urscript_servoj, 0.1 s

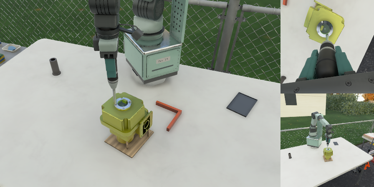R joints -33 29 24 89 -12 65 84, 323 359 357, -1 0 -100, 41 91 0, 36. Camera 514 995 810, -32 -69 -65, -91 42 0
servoj([-0.5836, 0.4979, 0.4150, 1.5576, -0.2060, 1.1339, 1.4609])
rq_move(158)

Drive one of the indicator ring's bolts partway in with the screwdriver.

servoj([-0.5922, 0.4973, 0.4126, 1.5596, -0.2138, 1.1281, 1.4711])
rq_move(252)
